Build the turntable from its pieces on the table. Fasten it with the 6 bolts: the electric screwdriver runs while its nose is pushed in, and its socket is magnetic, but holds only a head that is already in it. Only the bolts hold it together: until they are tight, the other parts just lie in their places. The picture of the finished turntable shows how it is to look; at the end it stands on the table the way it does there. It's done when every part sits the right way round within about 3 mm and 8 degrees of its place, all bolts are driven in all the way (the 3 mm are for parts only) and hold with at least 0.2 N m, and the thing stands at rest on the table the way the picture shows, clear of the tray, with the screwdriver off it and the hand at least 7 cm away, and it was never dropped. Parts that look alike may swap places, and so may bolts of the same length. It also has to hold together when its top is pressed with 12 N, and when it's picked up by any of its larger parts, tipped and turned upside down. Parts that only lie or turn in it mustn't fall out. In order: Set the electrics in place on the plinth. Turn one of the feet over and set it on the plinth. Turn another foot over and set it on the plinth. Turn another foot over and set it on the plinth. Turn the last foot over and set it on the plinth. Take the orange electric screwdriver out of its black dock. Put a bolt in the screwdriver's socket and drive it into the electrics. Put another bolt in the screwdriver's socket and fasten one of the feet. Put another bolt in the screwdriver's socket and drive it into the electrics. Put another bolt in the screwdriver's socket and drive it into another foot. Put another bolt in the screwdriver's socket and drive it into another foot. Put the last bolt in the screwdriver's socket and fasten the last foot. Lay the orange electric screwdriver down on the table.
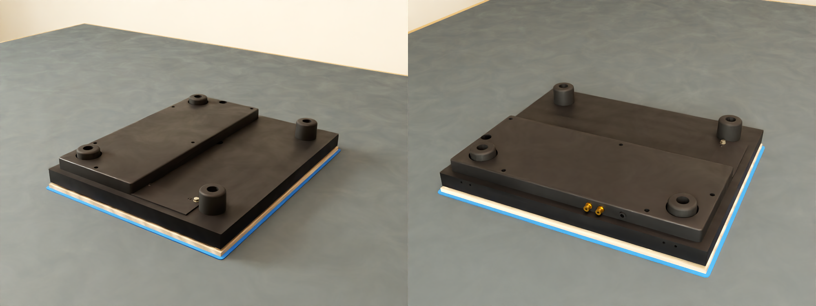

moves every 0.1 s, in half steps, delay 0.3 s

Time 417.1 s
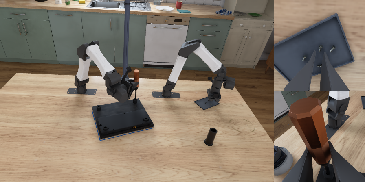C536 R506663506567536565570499428032 L634706521503600501599497486014

hold
hold
hold
hold
hold
hold
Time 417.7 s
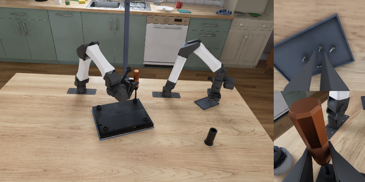C536 R506663506567536565570499428032 L634706521503600501599497486014

hold
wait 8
R502474504
R502466507
R502468507504498490500
R502476507
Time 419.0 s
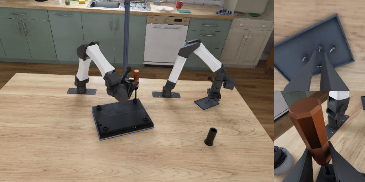C536 R506663506567536565570499428032 L634706521503600501599497486014

R502478504
R501476501
R502476504
R503476506
hold
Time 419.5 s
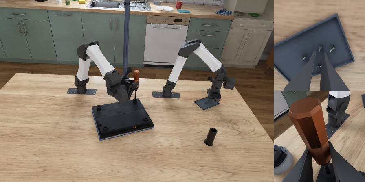C536 R506665506567537565570499429032 L634706521503600501599497486014

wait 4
R502478504
hold
hold
R503478503507498490500
hold
